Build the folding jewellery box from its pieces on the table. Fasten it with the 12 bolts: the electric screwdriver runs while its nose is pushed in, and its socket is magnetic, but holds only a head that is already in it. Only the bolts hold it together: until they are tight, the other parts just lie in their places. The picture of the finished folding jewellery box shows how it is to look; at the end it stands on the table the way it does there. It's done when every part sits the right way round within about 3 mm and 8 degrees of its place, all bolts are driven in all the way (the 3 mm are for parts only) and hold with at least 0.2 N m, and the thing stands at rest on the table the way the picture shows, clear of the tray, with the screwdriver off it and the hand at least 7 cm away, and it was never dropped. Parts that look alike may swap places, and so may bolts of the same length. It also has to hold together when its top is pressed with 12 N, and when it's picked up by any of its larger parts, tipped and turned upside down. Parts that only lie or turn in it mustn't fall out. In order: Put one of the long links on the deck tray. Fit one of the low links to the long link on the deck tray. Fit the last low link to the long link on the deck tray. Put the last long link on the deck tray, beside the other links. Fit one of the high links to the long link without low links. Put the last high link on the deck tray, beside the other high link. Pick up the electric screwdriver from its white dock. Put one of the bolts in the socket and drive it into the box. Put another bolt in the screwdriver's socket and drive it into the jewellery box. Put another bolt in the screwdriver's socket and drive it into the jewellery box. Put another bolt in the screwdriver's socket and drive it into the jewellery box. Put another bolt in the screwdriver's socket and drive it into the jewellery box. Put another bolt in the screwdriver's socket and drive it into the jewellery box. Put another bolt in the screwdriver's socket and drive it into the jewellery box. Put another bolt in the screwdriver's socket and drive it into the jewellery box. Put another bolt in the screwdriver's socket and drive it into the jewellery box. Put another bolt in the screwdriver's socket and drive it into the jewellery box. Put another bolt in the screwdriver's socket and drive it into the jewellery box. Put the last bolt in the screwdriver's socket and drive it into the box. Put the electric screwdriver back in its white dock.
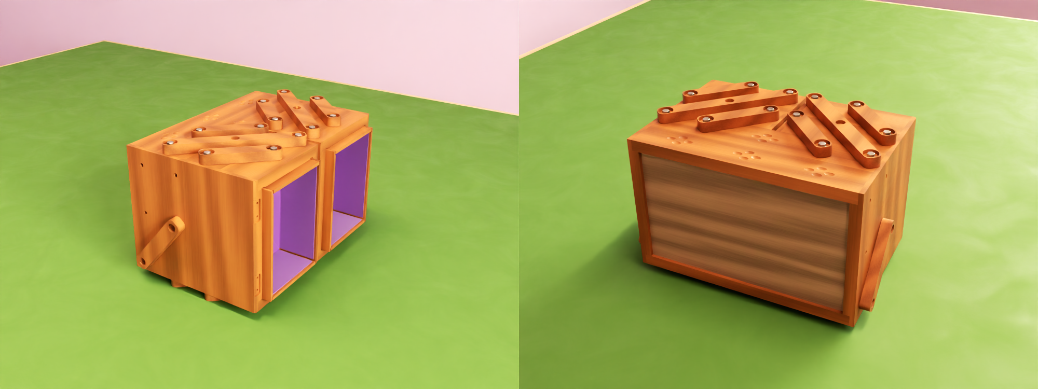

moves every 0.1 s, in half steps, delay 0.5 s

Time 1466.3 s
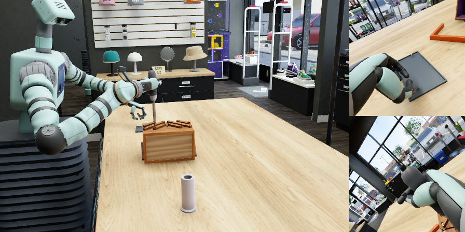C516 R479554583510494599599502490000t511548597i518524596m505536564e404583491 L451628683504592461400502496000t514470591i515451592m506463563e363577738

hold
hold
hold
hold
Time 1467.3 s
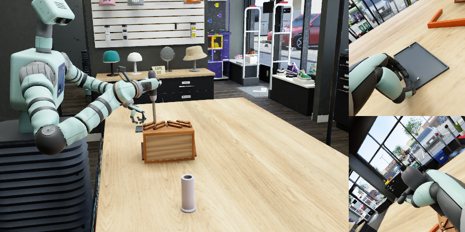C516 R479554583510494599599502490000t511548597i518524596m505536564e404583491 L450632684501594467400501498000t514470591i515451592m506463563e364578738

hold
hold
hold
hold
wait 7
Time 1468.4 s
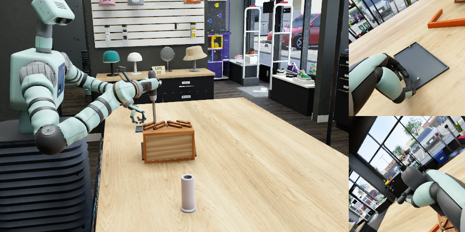C516 R479554583510494599599502490000t511548597i518524596m505536564e404583491 L450632684501594467400501498000t514470591i515451592m506463563e364578738

hold
hold
hold
hold
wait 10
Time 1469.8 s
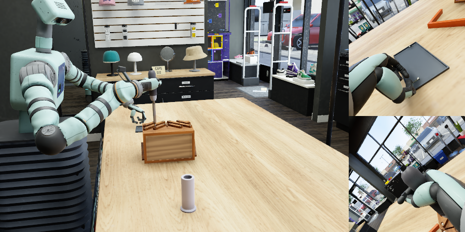C516 R479554583510494599599502490000t511548597i518524596m505536564e404583491 L450632684501594467400501498000t514470591i515451592m506463563e364578738

hold
hold
hold
hold
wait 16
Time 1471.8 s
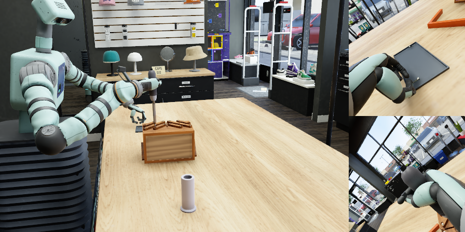C516 R479554583510494599599502490000t511548597i518524596m505536564e404583491 L450631684501594467400501498000t514470591i515451592m506463563e364578738

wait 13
R498500500498500502500
R500506500
R500506498498500502500
R500504498
R498504498
R498502498
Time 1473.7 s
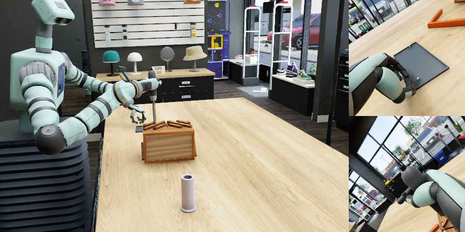C516 R479554583510494599599502490000t511548597i518524596m505536564e404583491 L450632684501594467400501498000t514470591i515451592m506463563e364578738

R498502500
R498502500
hold
L498498498
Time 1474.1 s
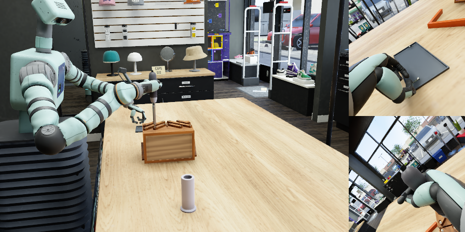C516 R479556583511495599599504490000t511548597i518524596m505536564e403583491 L450632684501594467400501498000t514470591i515451592m506463563e364578738

hold
hold
hold
hold
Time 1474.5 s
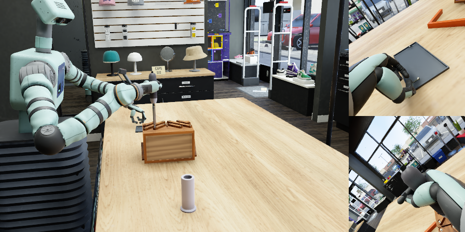C516 R479557583511495599599503490000t511548597i518524596m505536564e403583491 L450631684501594467400501498000t514470591i515451592m506463563e364578738

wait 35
R498498498
R498496498
hold
hold
hold
R496496503
hold
hold
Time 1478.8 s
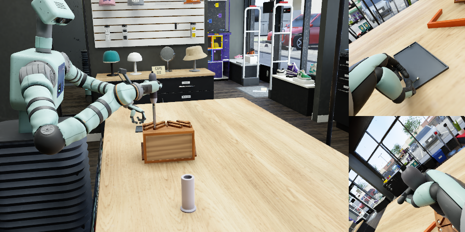C516 R479557582511495599599504490000t511548597i518524596m505536564e403583491 L450632684501594467400501498000t514470591i515451592m506463563e364578738

R498498500
hold
R498496502
hold
R498498502
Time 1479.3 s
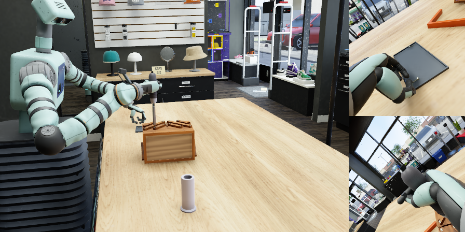C516 R479557583511495599599504490000t511548597i518524596m505536564e403583491 L450632684501594467400501498000t514470591i515451592m506463563e364578738

hold
R496498501
R496498499
R495498497
R495496497
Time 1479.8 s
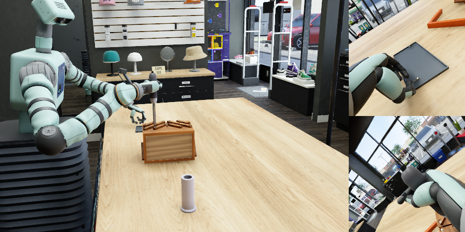C516 R479557583511495599599504490000t511548597i518524596m505536564e404584492 L450632684501594467400501498000t514470591i515451592m506463563e364578738

R498496498
R500498498
R500496498
R500496500
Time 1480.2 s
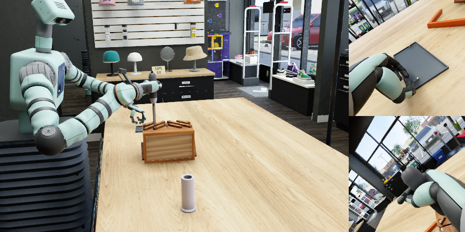C516 R479557583511495599599504490000t511548597i518524596m505536564e403584491 L450632684501594467400501498000t514470591i515451592m506463563e364578738

R502496500
hold
R496498501
hold
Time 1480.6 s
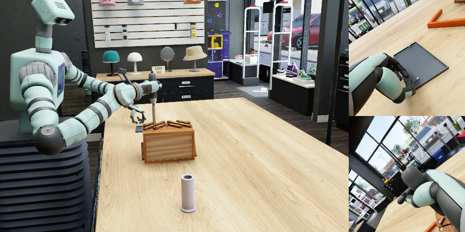C516 R479557583511495599599504490000t511548597i518524596m505536564e403583491 L450632684501594467400501498000t514470591i515451592m506463563e364578738

R496496499
hold
hold
hold
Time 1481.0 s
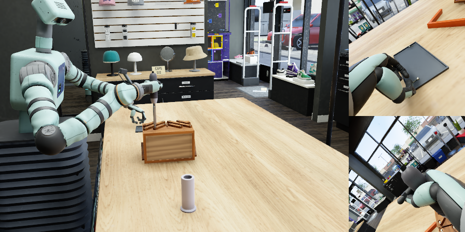C516 R479557583511495599599504490000t511548597i518524596m505536564e404583491 L450632684501594467400501498000t514470591i515451592m506463563e364578738

Re497530521
R496496501
hold
hold
hold
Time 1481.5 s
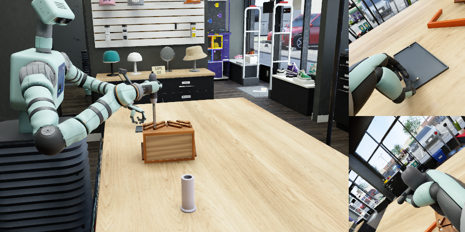C516 R479557583511495599599504490000t511548597i518524596m505536564e403583491 L450632684501594467400501498000t514470591i515451592m506463563e364578738

hold
hold
hold
hold
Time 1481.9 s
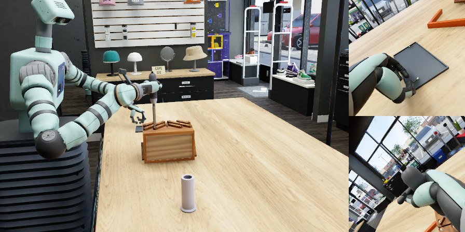C516 R479557583511495599599504490000t511548597i518524596m505536564e403587494 L450632684501594467400501498000t514470591i515451592m506463563e364578737

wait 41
R498498500
R498502500
R498504500
R498504500
R496504501
R496504499
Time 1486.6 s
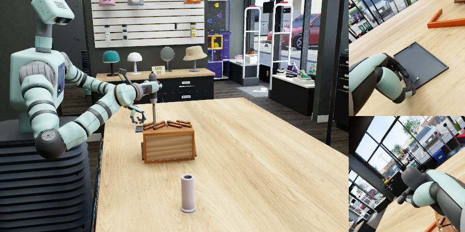C516 R479557583511495599599504490000t511548597i518524596m505536564e403587494 L450632684501594467400501498000t514470591i515451592m506463563e364578737

R498504498
hold
R500502500
R500504500
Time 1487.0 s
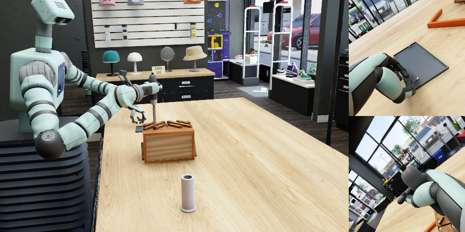C516 R479558583511495599599504490000t511548597i518524596m505536564e402588494 L450632684501594467400501498000t514470591i515451592m506463563e364578737

hold
hold
hold
R498502498
